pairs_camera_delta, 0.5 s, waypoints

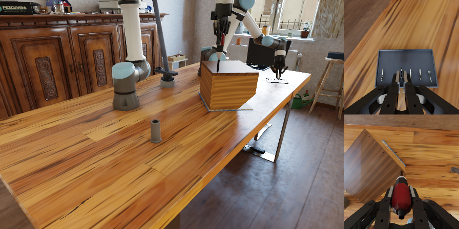R 228 -353 1034, -1 90 43, -61 34 -72, 30. L 812 -300 1687, -13 99 -11, -97 -10 23, 6. Camera 489, 1 -90 -43

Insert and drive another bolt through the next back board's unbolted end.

R: position x=-41 y=+21 z=-163 rotation rx=-0.3 ry=-0.5 rz=-0.5 grip=-10 | L: position x=-108 y=-55 z=-153 rotation rx=+8.5 ry=+14.0 rz=-9.3 grip=-6
